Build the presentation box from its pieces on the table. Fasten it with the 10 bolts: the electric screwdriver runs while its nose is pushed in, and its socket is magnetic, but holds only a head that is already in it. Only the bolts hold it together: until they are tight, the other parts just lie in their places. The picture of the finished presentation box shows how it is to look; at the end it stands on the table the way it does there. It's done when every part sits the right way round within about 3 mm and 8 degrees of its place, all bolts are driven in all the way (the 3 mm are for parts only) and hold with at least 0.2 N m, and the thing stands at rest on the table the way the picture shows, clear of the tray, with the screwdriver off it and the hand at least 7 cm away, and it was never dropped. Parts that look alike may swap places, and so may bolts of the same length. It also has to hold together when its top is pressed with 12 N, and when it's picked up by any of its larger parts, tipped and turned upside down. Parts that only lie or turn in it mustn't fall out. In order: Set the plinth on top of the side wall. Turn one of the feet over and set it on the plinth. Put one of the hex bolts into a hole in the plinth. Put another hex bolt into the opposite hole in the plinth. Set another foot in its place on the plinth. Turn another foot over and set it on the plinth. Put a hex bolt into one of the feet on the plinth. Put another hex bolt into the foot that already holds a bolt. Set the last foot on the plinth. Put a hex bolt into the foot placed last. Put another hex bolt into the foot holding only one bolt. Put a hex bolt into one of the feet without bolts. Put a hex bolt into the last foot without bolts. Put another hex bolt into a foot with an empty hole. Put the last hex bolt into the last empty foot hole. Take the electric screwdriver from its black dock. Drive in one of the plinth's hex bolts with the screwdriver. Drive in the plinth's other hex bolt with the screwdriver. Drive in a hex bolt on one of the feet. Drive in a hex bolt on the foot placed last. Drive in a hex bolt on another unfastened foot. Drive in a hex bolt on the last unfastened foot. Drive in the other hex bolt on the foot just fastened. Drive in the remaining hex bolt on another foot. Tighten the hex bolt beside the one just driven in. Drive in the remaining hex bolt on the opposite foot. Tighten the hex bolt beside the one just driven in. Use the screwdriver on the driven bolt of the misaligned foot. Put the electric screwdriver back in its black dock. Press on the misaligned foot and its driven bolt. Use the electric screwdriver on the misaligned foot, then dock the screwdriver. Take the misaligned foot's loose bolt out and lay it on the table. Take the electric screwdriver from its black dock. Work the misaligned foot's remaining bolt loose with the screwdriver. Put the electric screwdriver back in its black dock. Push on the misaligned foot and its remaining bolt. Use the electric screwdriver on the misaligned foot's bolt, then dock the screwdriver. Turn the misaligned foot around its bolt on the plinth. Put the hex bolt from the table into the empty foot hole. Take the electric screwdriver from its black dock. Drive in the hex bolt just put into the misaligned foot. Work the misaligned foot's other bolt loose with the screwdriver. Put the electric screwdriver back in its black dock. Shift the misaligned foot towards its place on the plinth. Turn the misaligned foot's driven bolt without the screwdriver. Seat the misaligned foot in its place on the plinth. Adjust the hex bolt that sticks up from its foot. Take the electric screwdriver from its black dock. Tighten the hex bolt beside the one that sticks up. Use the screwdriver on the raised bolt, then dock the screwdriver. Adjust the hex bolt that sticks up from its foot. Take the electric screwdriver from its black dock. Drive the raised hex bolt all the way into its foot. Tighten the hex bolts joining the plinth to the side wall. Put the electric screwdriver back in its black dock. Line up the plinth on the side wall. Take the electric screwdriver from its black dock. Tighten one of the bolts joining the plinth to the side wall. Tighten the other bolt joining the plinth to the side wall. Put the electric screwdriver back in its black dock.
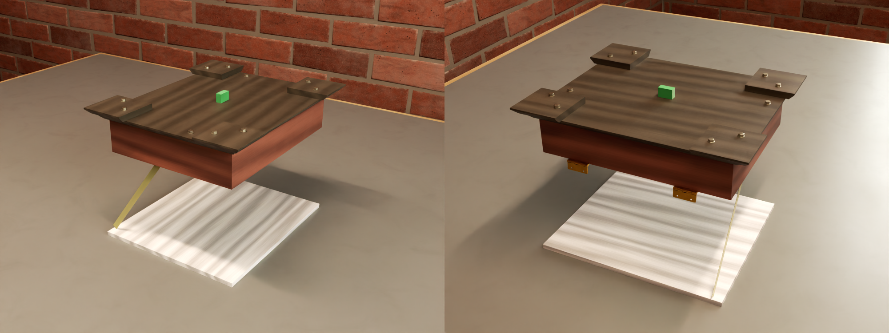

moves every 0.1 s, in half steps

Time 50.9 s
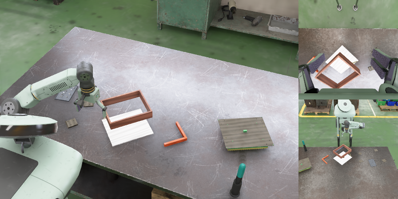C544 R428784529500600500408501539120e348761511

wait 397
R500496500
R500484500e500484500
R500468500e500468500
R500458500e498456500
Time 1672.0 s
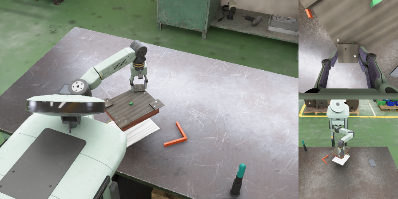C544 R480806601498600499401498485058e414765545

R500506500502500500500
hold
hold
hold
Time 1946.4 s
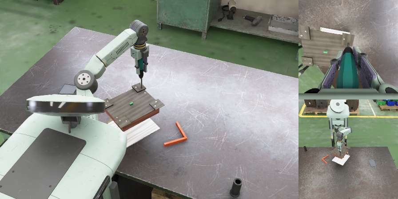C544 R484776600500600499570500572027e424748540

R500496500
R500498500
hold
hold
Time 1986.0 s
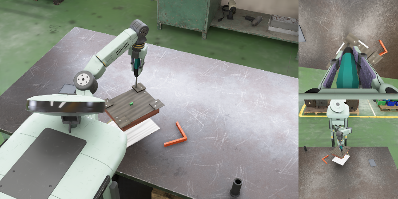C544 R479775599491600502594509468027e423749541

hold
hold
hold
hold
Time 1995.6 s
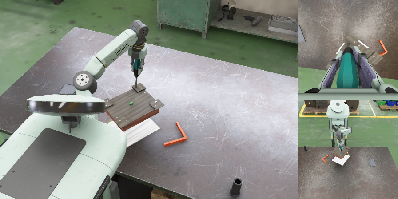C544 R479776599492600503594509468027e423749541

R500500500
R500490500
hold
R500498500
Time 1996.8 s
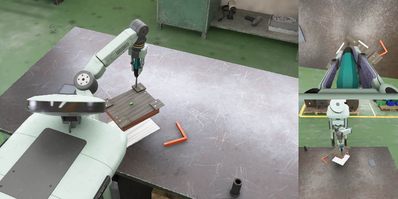C544 R479775599492600501594508468027e424749541

hold
hold
hold
hold
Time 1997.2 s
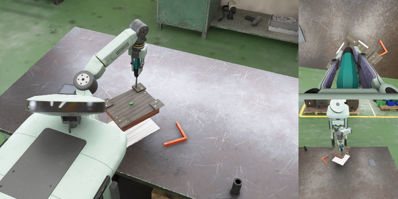C544 R479775599492600502594509468027e423749541

hold
hold
hold
hold
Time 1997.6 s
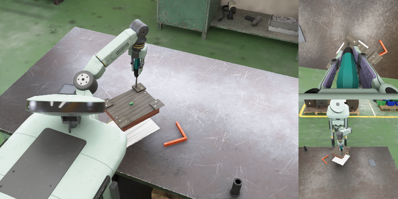C544 R479775599492600502594509468027e423749541

hold
hold
hold
hold
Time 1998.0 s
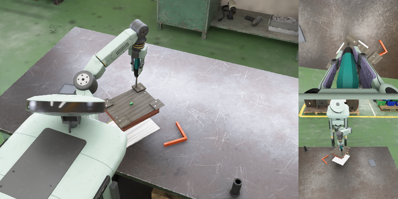C544 R479775599492600502595509468027e423749541

hold
hold
hold
hold
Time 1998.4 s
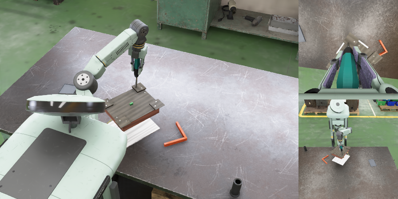C544 R479775599492600502595509468027e423749541

hold
hold
hold
hold
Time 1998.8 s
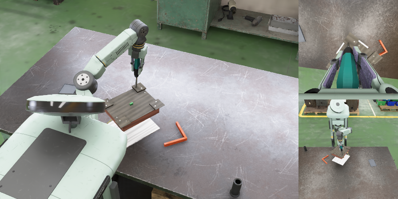C544 R479775599492600502595509469027e423749541

hold
hold
hold
hold
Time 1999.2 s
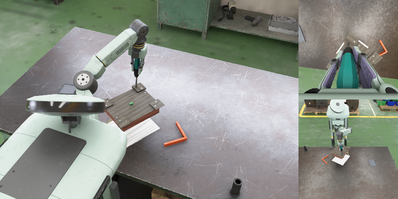C544 R479775599492600502594509468027e423749541

hold
hold
hold
hold
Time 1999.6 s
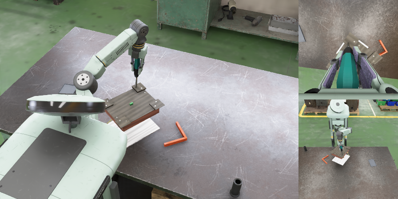C544 R479775599492600502595509468027e423749541

hold
hold
hold
hold
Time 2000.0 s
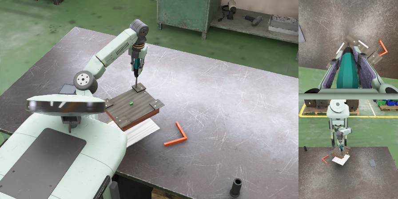C544 R479775599492600502594509468027e423749541

hold
hold
hold
hold
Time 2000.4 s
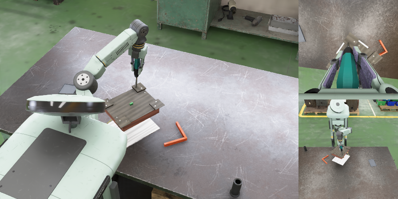C544 R479775599492600502595509468027e423749541

hold
hold
hold
hold
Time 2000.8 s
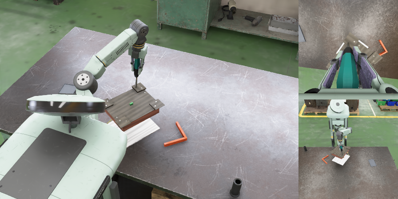C544 R479775599492600502595509468027e423749541

hold
hold
hold
R500500500
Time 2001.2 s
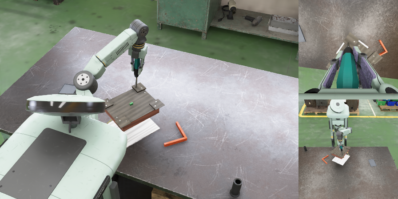C544 R479775599492600502595509468027e423749541

R498506500
R498510500
R498512502
hold
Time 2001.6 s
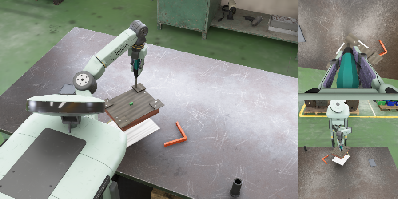C544 R478775599492600502595508469027e423749541

hold
hold
R500508500500504502500
hold
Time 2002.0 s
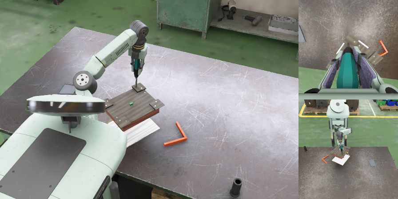C544 R479775599491600503594509468027e423749541

hold
hold
hold
R498506502
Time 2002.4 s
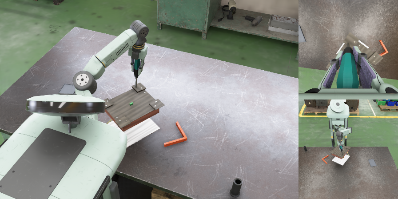C544 R478775599491600503594509468027e423749541

R500500502
R500494502
hold
hold
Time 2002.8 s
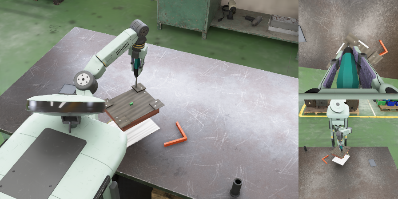C544 R479775599491600502594509468027e423749541

hold
hold
hold
hold
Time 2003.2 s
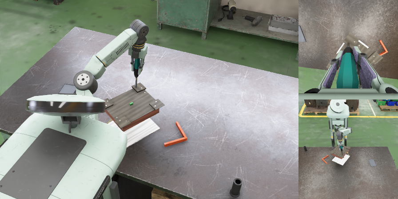C544 R479775599491600502594509468027e423749541

hold
hold
hold
hold
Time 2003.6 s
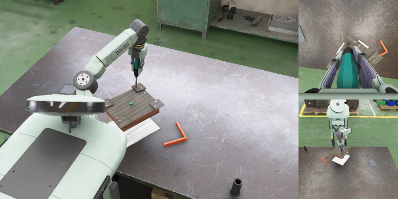C544 R479775599491600502594509468027e423749541

hold
hold
hold
hold
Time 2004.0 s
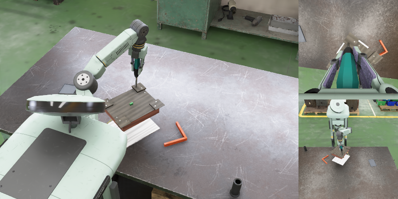C544 R479775599491600502594509468027e423749541

hold
hold
hold
hold
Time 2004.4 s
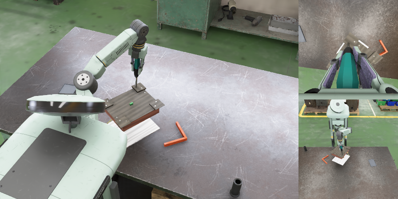C544 R479775599491600502594509468027e423749541

hold
hold
hold
hold
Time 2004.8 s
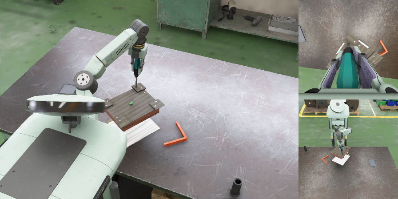C544 R479775599491600502594509468027e423749541

hold
hold
hold
hold
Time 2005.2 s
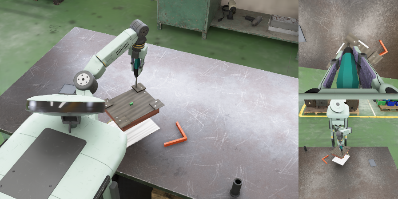C544 R479775599491600502594509468027e423749541

hold
hold
hold
hold
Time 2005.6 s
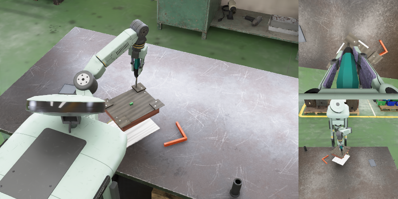C544 R479775599491600502594509468027e423749541

hold
hold
hold
hold
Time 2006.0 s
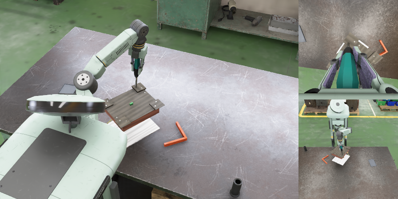C544 R479775599491600502594509468027e423749541

hold
hold
hold
hold
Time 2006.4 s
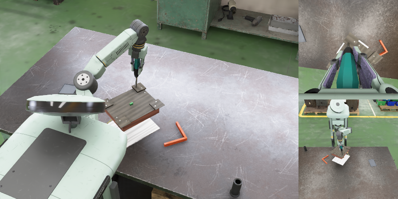C544 R479775599491600502594509468027e423749541

hold
hold
hold
hold
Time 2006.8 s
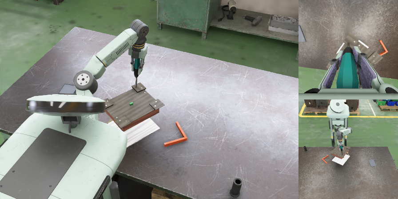C544 R479775599491600502594509468027e423749541

hold
hold
hold
hold
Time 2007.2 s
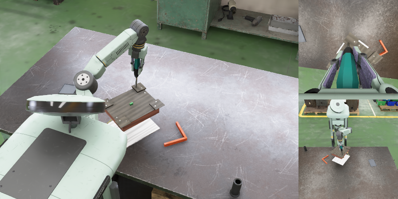C544 R479775599491600502594509468027e423749541

hold
R500500500
R500506500
R498512500
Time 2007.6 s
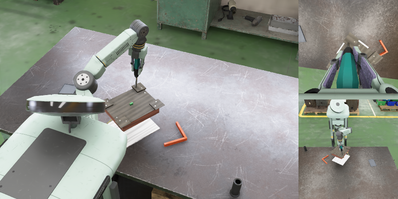C544 R479775599491600502594509468027e423749541

hold
hold
hold
R500510500
